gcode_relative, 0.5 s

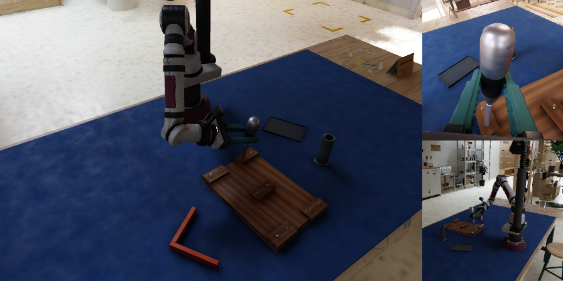R 392 -8 149, 19 93 -32, 92 -28 -28, 29. Camera 923 -510 741, -63 42 -65, 55 83 1

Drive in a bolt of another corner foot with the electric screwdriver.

G91 G1 X15.5 Y-11.0 Z16.4 A2.3 B7.1 C-0.8 S0.0
